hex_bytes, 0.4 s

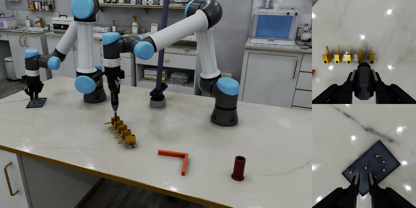R -752 617 1550, -15 99 9, 52 0 86, 20. L -202 480 1229, 0 100 0, -45 0 90, 34. Camera 674, 0 39 92, 100 -1 0

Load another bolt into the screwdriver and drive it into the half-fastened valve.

8F98358007CA775912C42800800800800800800FFF
